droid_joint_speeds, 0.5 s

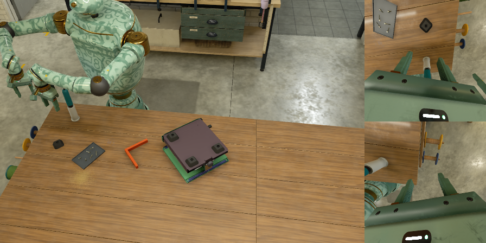R joints 92 59 -89 116 -128 107 -17, 434 -270 199, 0 0 -100, 65 -76 0, 62. L joints 92 4 -82 84 123 -119 118, 463 -45 232, 0 -1 -100, -2 -100 1, 62. Torso joints 319. Base. Camera 1186 1126 1385, -59 -34 -73, -48 88 -3

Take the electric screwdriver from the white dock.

[0.01, 0.00, 0.00, 0.00, 0.00, 0.01, 0.00, 0.44, 0.11, -0.11, 0.18, 0.39, 0.39, -0.36, -0.83, 0.43, -0.002, 0.000, 0.000, 0.000]
